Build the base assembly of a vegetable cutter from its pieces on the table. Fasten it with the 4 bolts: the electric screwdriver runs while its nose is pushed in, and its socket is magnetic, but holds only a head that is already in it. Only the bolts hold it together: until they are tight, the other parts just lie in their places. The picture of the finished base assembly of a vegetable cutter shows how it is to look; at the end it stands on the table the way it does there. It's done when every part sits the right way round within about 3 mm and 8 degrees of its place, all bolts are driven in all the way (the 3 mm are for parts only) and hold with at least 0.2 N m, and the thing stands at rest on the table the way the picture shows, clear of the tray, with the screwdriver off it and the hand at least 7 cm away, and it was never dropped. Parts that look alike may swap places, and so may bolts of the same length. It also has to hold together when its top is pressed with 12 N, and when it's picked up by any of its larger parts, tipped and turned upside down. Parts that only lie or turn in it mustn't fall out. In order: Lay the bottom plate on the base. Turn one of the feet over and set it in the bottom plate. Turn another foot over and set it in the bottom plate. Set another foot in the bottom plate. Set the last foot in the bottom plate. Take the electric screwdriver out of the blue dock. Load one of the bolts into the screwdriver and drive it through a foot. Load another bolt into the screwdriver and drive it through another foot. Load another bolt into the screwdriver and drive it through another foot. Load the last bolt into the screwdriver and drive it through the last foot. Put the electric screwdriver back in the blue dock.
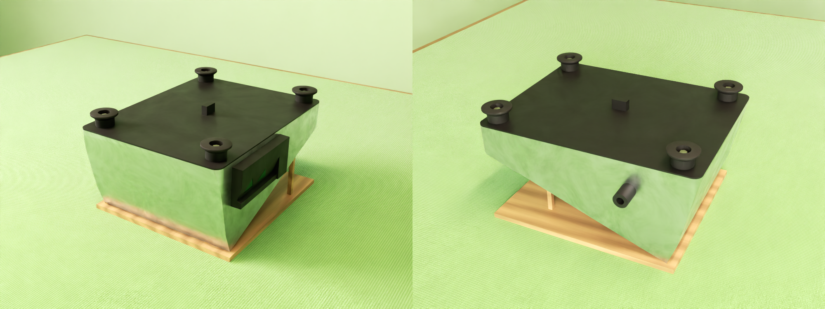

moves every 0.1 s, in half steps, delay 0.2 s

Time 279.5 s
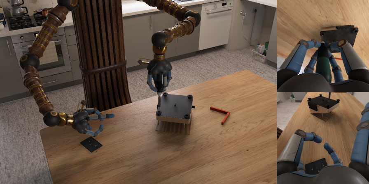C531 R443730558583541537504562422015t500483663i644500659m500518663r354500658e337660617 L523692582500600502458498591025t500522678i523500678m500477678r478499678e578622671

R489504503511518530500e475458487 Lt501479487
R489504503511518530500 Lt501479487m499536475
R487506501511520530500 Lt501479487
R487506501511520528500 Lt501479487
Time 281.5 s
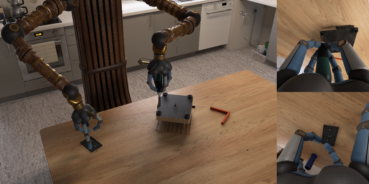C531 R426742555524597506403524496015t500483663i644500659m500518663r354500658e337608591 L523691583500600502458498591025t500522678i523500678m500477678r478499678e578622671

R491510504498526522500e515542500 Lt501479487e497496495
R493508502499522520500e506572516 Lt501479487
R493514502499520518500e494612538 Lt501479487
R493528504498516514500e499630549 Lt501479487
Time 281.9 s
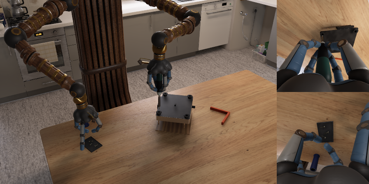C531 R424744555509600502402508517015t500483663i644500659m500518663r354500658e339614591 L523691582500600501458499591025t500522678i523500678m500477678r478499678e578622671

R495534503499512510500e508616548 Lt501479487
R499532504e515586537 Lt501479487
R500524506e512556524 Lt501479487
R501510504 Lt501479487
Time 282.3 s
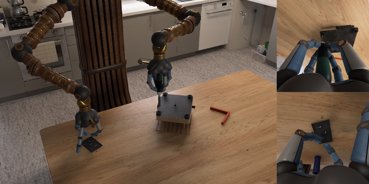C531 R422750555501600502404500528015t500483663i644500659m500518663r354500658e337638601 L523691583500600501458499591025t500522678i523500678m500477678r478499678e578621671

Lt501479487
Lt501479487
Lt501479487
Lt501479487
Lt501479487
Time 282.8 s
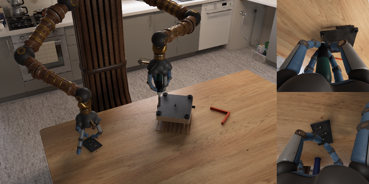C531 R422753555500600501404500527015t500483663i644500659m500518663r354500658e338644605 L523691583500600502458499591025t500522678i523500678m500477678r478499678e578621671

Lt501479487
Lt501479487m498536475
Lt501479487
Lt501479487i466497477
Lt501479487m499536475
Lt501479487
Lt501479487
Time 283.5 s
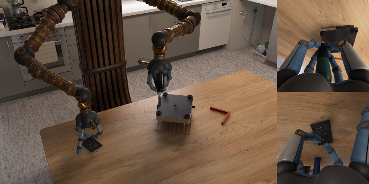C531 R422753555500600501404500527015t500483663i644500659m500518663r354500658e338644605 L523691583500600502458499591025t500522678i523499678m499477678r478500678e578621671

Lt501479487
Lt501479487
Lt501479487
Lt501479487
Lt501479487
Lt501479487
Lt501479487
Lt501479487
Lt501479487
Lt501479487
L501498504t501479487
L497500505t501479487
L495502505t501479487
L497504505t501479487
L501504504t501479487
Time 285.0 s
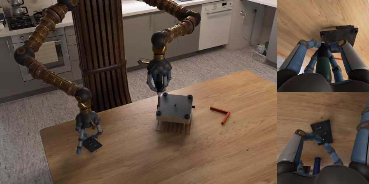C531 R422753555500600501404500527015t500483663i644500659m500518663r354500658e338644605 L522692583500600501458499591025t500522678i523499678m499477678r478500678e578621671

L501506504
L501506502
L501506502
L499504502
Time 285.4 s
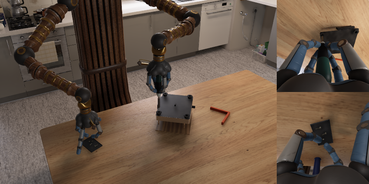C531 R422753555500600501404500527015t500483663i644500659m500518663r354500658e338644605 L522694583500600502458498591025t500522678i523499678m499477678r478500678e577623671

L499504504
L501504504
L501504502
L501504502i466498477
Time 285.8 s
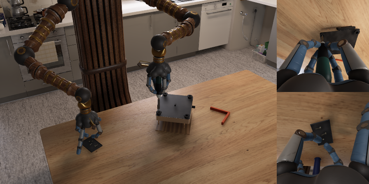C531 R422753555500600501404500527015t500483663i644500659m500518663r354500658e338644605 L522696583500600502458498591025t500522678i523499678m499477678r478500678e577624671

L501506502
L501506502m500536475
L501506504
L501506504r535500475
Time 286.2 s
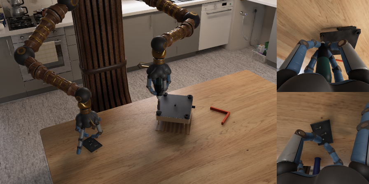C531 R422753555500600501404500527015t500483663i644500659m500518663r354500658e338644605 L522698583500600502458499591025t500522678i523499678m499477678r478500678e577625671

L501506504
L501506504
L501506504
L501506502m499536475
